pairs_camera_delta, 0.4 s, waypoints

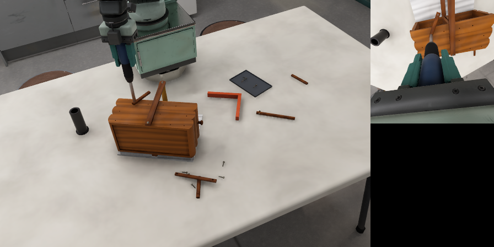R -180 -188 1066, 10 77 64, 98 5 -21, 35. Camera 920, -8 -71 -70

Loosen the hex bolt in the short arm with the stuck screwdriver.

position x=+1 y=+5 z=+8 rotation rx=+0.9 ry=+1.5 rz=-1.7 grip=-34
